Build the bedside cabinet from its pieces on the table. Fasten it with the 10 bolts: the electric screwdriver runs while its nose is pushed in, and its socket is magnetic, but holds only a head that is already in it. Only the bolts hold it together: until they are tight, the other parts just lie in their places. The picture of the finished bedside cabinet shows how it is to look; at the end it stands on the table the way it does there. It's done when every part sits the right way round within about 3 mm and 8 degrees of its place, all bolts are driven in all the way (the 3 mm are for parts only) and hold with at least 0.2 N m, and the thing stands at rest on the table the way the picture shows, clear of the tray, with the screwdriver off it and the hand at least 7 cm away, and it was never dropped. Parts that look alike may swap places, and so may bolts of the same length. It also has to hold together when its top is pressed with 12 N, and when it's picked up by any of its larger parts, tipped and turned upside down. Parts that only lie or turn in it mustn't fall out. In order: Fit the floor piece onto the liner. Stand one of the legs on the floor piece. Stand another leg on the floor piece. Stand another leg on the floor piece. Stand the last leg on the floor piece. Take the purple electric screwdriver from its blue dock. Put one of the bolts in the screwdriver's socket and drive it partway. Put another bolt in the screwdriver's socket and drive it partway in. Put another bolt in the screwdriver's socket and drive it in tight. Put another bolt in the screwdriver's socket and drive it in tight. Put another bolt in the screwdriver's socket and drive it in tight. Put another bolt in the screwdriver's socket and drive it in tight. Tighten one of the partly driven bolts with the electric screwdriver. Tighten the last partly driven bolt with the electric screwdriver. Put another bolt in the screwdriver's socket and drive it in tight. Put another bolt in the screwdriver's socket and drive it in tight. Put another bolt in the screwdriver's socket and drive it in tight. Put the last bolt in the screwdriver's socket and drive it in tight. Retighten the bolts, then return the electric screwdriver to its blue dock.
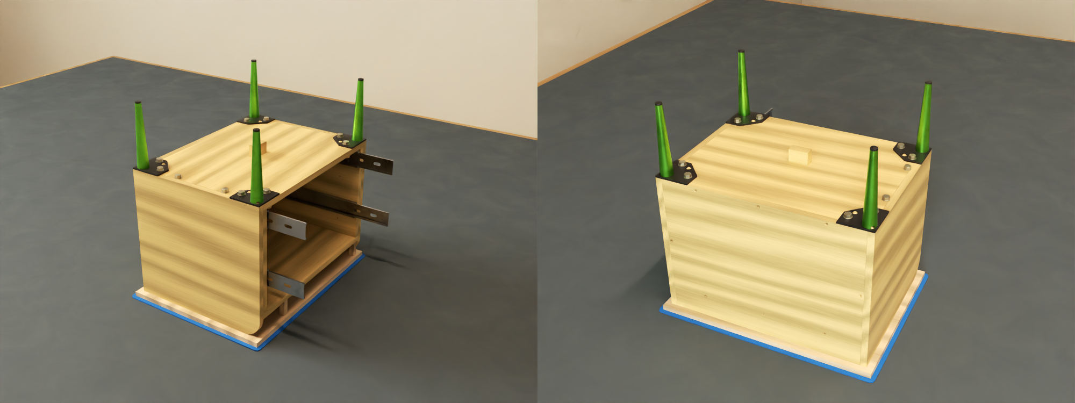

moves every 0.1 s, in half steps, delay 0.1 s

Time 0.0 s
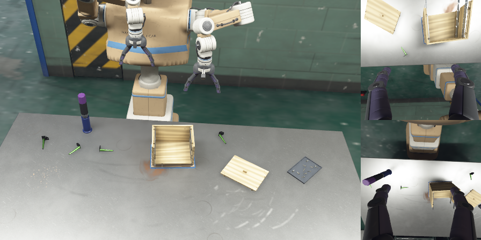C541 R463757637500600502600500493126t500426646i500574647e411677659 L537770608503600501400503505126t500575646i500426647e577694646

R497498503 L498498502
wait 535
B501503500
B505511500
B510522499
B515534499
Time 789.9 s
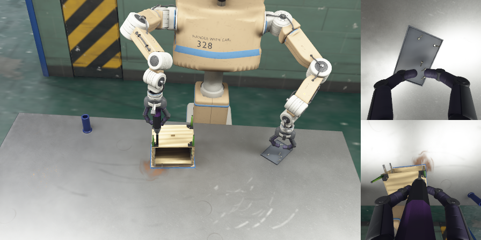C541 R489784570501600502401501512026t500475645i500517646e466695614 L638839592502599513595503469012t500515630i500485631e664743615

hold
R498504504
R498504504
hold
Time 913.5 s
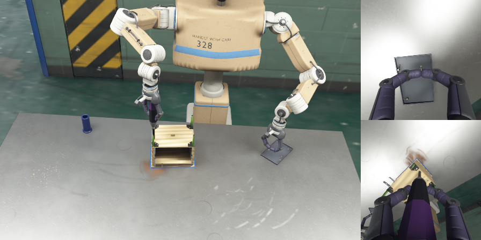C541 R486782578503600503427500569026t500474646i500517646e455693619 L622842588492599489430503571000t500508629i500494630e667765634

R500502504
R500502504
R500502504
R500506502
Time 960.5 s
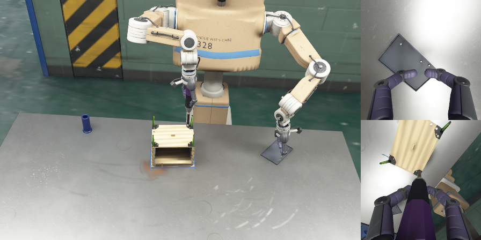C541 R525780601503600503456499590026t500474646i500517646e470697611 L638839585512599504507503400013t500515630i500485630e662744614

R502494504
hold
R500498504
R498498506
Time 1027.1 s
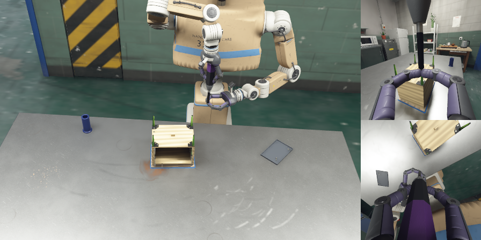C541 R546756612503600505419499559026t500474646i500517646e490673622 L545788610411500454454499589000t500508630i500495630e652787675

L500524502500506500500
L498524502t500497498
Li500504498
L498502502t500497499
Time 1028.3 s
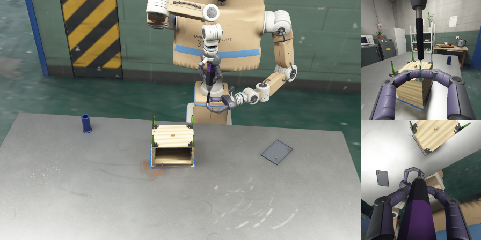C541 R546756612503600505419499559026t500474645i500517646e490673622 L545793610410500457457499590000t500507630i500496630e649788677

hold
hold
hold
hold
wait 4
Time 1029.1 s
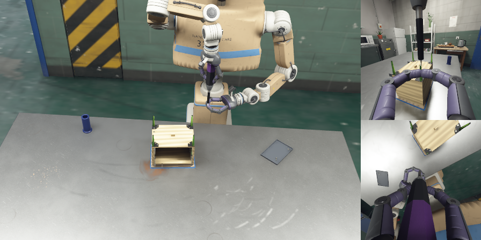C541 R546756612503600505419499559026t500474645i500517646e490673622 L545793610410500457457499590000t500507630i500496630e649788677

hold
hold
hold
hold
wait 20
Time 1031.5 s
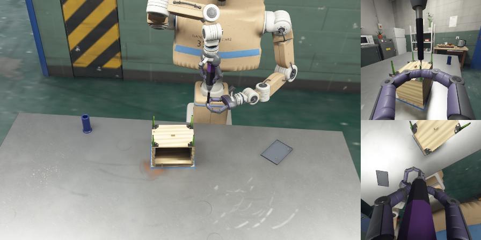C541 R546756612503600505419499559026t500474645i500517646e490673622 L545793610410500457457499590000t500507630i500496630e649788677

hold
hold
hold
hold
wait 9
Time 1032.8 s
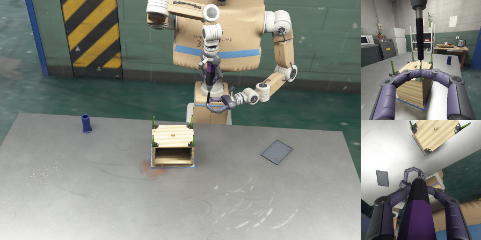C541 R546756612503600505419499559026t500474645i500517646e490673622 L545793610410500457457499590000t500507630i500496630e649788677

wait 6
R494492500 L508498508
R484488495 L529502515t500500499i500501498
R467490481 L555508522t500504500i500495500
R449500466 L579518521t500505500i500493500
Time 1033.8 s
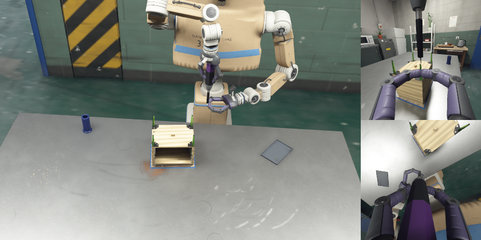C541 R545755611503600505419499559026t500474646i500517646e489673622 L547793611410500457457499590000t500507630i500496630e651787679

R438514457e460506498 L590524508498502500500t500506501i500492501
R434526457 L595534486
R445536466 L593538468t500503500i500496500
R461548478 L592540460498502496500
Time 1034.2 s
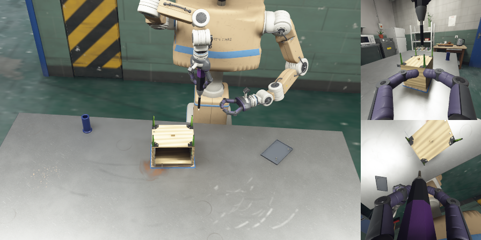C541 R534758603503600506419499559026t500474645i500517646e481675621 L565799612409500458458500591009t500513630i500488631e664781681

R477554487 L588540460489512486500t500501500
R490554494 L584538460475530469500
R496548498 L584536456460540456500
R498544500 L588536454446544448500
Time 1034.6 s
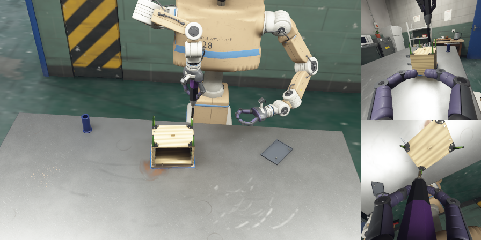C541 R529769599503600505419499559026t500474645i500517646e477681617 L583808605406506466467511594012t500515630i500486630e673775670

R498530502 L588536456440544451500
R496512506 L586536456436544455500
L584534456436544455500
L582534456438546451500
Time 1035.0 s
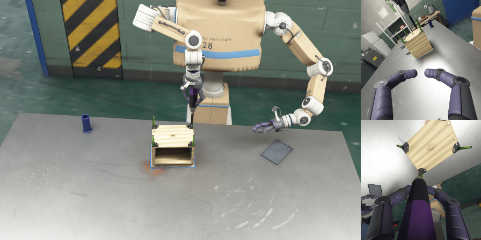C541 R528777599503600505419499559026t500474645i500517646e478685615 L601817596405529487505553585012t500515630i500486630e680763648

L578532461444548444500
L569528467455548438500
L559524473465550429500
L547518478477548425500
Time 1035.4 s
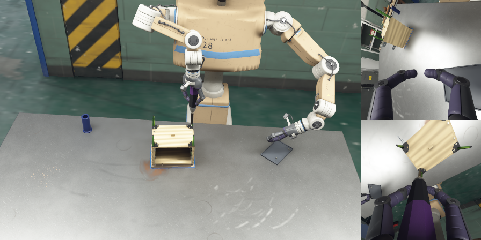C541 R528777599503600505419499559026t500474645i500517646e477685615 L618826589419558499550570551013t500515630i500486630e679751633

L535518480485548419500
R498496502 L525524485490546416500
L516532489495542420500
L506540494499534432500
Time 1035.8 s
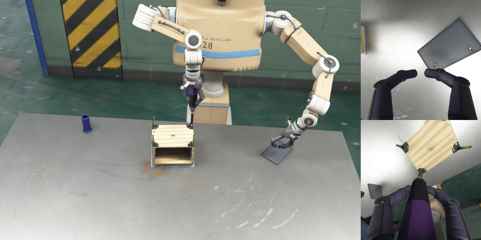C541 R528777599503600505419499559026t500474645i500517646e477685615 L629832584461592510591537520013t500515630i500486630e671743620

L498536498500524448500
L496520502499512472500
hold
hold
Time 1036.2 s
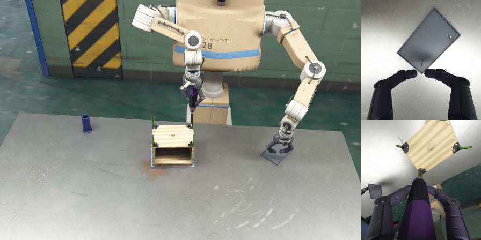C541 R528777599503600505419499559026t500474645i500517646e478685615 L631839583496599513600504504013t500515630i500486630e656744611

L498498504500502498500
hold
hold
hold
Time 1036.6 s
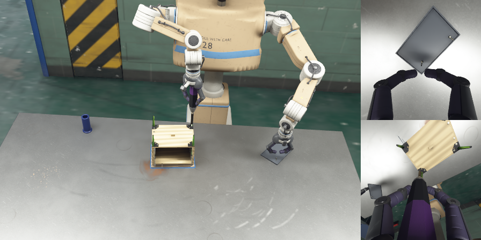C541 R528777599503600505419499559026t500474645i500517646e478685615 L631839583497599513600502503013t500515630i500486630e655744611

hold
hold
hold
hold
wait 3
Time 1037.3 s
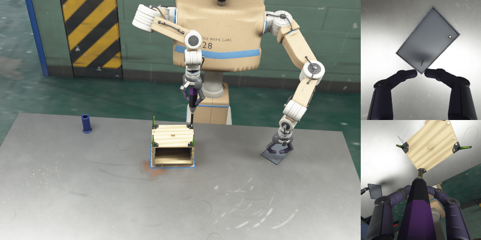C541 R528777599503600505419499559026t500474645i500517646e478685615 L631839583497599513600502503013t500515630i500486630e655744611

hold
hold
hold
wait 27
R498500502
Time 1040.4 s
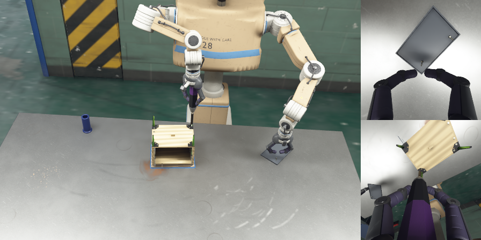C541 R528777599503600505419499559026t500474645i500517646e478685615 L631839583497599513600502503013t500515630i500486630e655744611

R496506502
R496508502
R496508502
R498504502
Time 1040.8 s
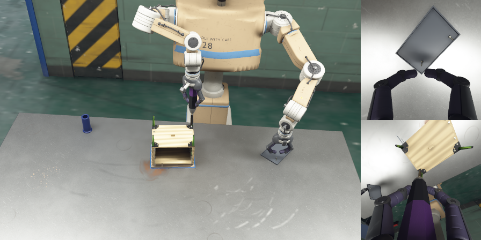C541 R528779599503600505419499559026t500474645i500517646e477686614 L631839583497599513600502503013t500515630i500486630e655744611

R498502504
R498500504
R498500504
hold
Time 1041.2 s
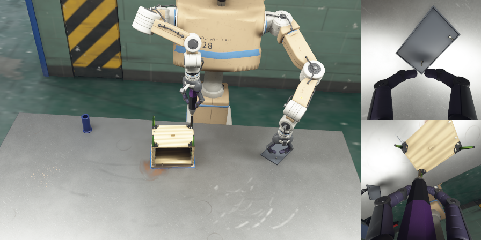C541 R528780599503600505419499559026t500474645i500517646e477687614 L631839583497599513600502503013t500515630i500486630e655744611

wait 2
R498498504
R498496504
R496494504
R496496502
R496498502
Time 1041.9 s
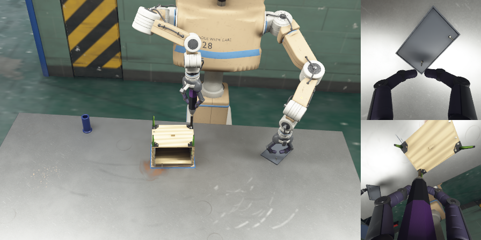C541 R528780599503600505419499559026t500474645i500517646e477688614 L631839583497599513600502503013t500515630i500486630e655744611

R498496500
R498494500
R500496500
R500498502
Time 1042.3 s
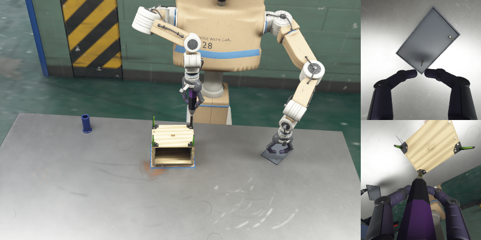C541 R528780598503600505419499559026t500474645i500517646e477688614 L631839583497599513600502503013t500515630i500486630e655744611

R500496502
R500494504
R500496504
R500498506
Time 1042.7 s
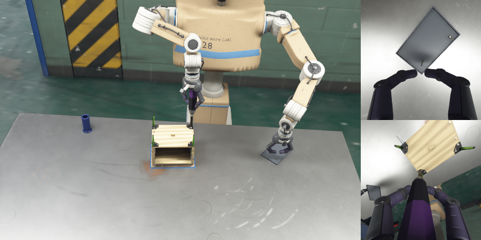C541 R528780598503600505419499559026t500474645i500517646e478688614 L631839583497599513600502503013t500515630i500486630e655744611

R498496506
hold
hold
R496498502
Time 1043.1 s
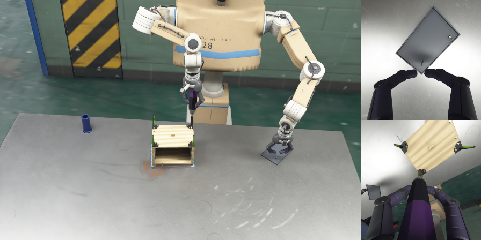C541 R528780599503600505419499559026t500474645i500517646e477688614 L631839583497599513600502503013t500515630i500486630e655744611

R496496502
R496494502
R498496502
R500498502
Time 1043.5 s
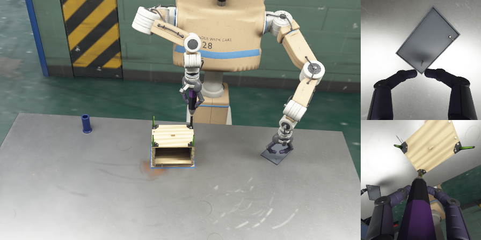C541 R528780599503600505419499559026t500474645i500517646e477688614 L631839583497599513600502503013t500515630i500486630e655744611

hold
R498494502
hold
hold
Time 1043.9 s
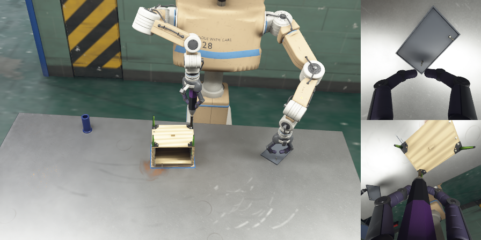C541 R528781598503600505419499559026t500474645i500517646e477688614 L631839583497599513600502503013t500515630i500486630e655744611

hold
hold
Re487576473
hold
R494498504 L498496502
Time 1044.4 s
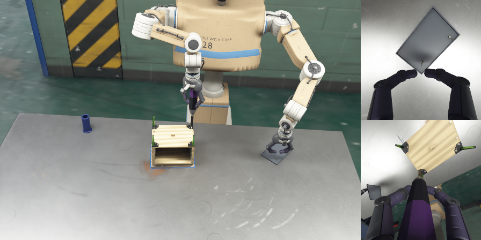C541 R528780599503600505419500559026t500475645i500517646e476693612 L632839583497599513600502503013t500515630i500486630e655744611

hold
hold
R500496504
R498498502
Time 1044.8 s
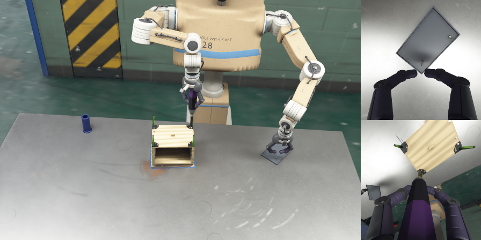C541 R528780599503600505419499559026t500475645i500517646e475697610 L631839583497599513600502503013t500515630i500486630e655743611

hold
hold
hold
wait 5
Re502516496
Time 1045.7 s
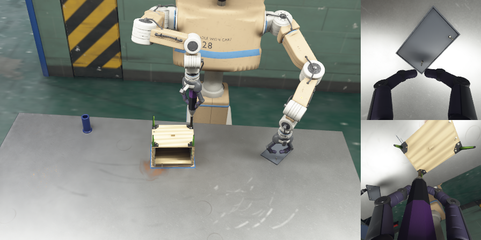C541 R528781599503600505419499559026t500475645i500517646e475697610 L631839583497599513600502503013t500515630i500486630e655743611

hold
hold
R500496502
R500498504
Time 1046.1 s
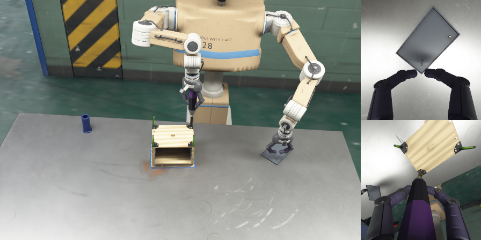C541 R528781598503600505419499559026t500475645i500517646e475699610 L631839583497599513600502503013t500515630i500486630e655744611

R498498504
hold
R498496502
hold
hold
R498496504
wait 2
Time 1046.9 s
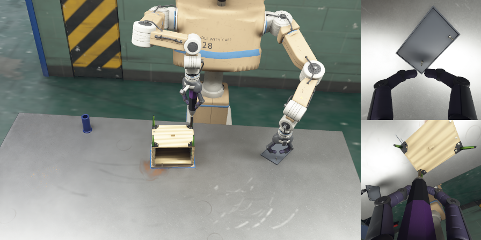C541 R528781599503600505419499559026t500475645i500517646e475700610 L631839583497599513600502503013t500515630i500486630e655744611

R498496502
hold
Re502512496
hold
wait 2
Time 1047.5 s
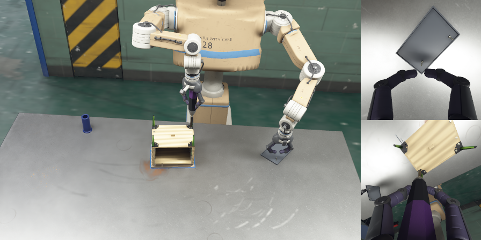C541 R528782598503600505419499559026t500475645i500517646e475701609 L631839583497599513600502503013t500515630i500486630e655743611

R498496504
hold
R498498504
hold
R498498502
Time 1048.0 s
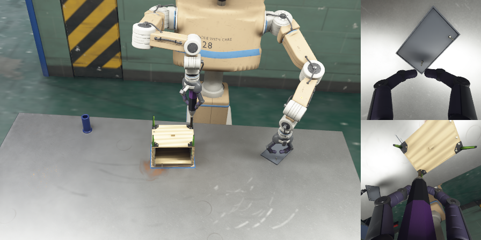C541 R528782599503600505419499559026t500475645i500517646e475702609 L631839583497599513600502503013t500515630i500486630e655743611

hold
hold
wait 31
R500498504
R500500504
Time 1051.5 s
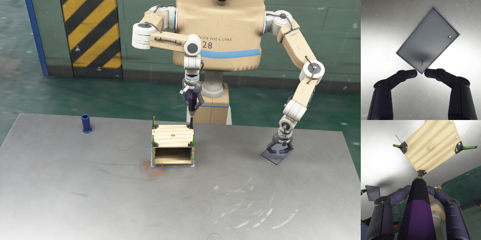C541 R528782598503600505419499559026t500475645i500517646e475702609 L631839583497599513600502503013t500515630i500486630e655743611

R498502502
R498504502
hold
hold
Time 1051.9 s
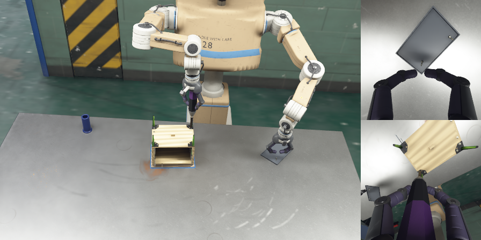C541 R528783598503600505419499559026t500474645i500517646e475702609 L631839583497599513600502503013t500515630i500486630e655743611

hold
hold
hold
R496502504
R496504504
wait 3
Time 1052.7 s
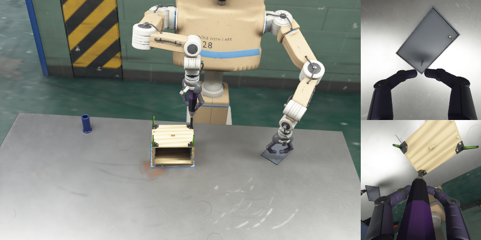C541 R528783599503600505419500559026t500474645i500517646e475702609 L631839583497599513600502503013t500515630i500486630e655743611

R498504502
hold
Ri500463478
hold
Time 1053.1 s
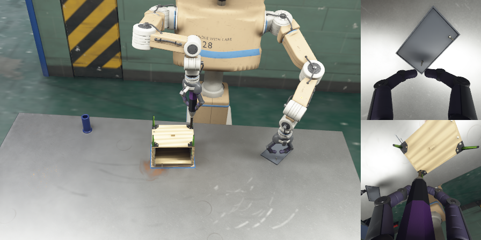C541 R528783598503600505419500559026t500474645i500517645e475703609 L631839583497599513600502503013t500515630i500486630e655743611

R498504504
hold
hold
hold
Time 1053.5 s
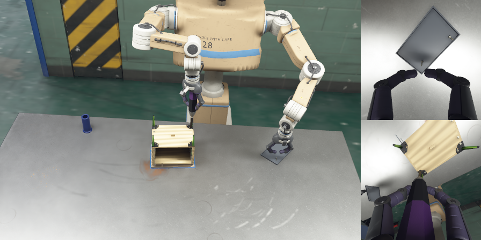C541 R528783598503600505419500559026t500474645i500517645e475703609 L631839583497599513600502503013t500515630i500486630e655743611

R496504504
hold
hold
R498504504
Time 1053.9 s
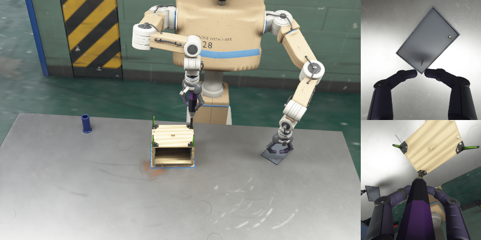C541 R528784598503600505419500559026t500474645i500517645e475703609 L631839583497599513600502503013t500515630i500486630e655743611

hold
R498504504
hold
R498506504
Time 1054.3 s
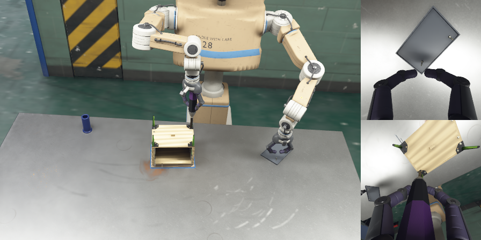C541 R528784598503600505419500559026t500474645i500517645e475703609 L631839583497599513600502503013t500515630i500486630e655743611

hold
R496504504
hold
R496504504
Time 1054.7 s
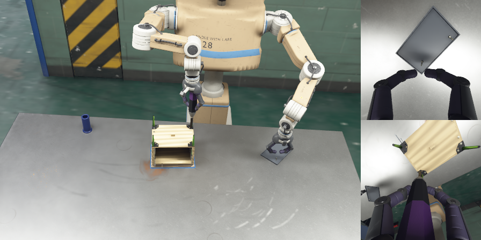C541 R528784598503600505419500559026t500474645i500517645e475703609 L631839583497599513600502503013t500515630i500486630e655743611

hold
R498504504
hold
R498504504
